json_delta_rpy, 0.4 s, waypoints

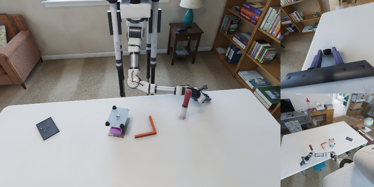R 597 483 15, -19 85 -50, 98 22 -1, 33. Base. Camera 1388 -73 851, -72 6 -69, 9 100 -1

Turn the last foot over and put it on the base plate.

{"arm": {"rotation": {"roll": -0.2, "pitch": -0.2, "yaw": 0.0}, "grip": 0.00}, "base": {"forward": 0.2, "left": -0.3, "turn_left": 0.0}}
